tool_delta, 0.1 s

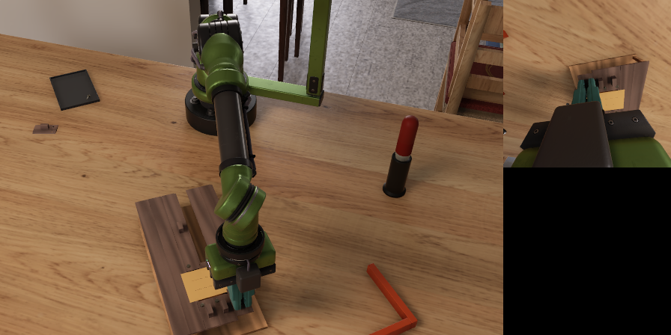R -13 779 540, 0 100 0, -94 0 -34, 7. Camera 856, 0 68 74, 100 -1 0

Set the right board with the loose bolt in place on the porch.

R500500504500501499493
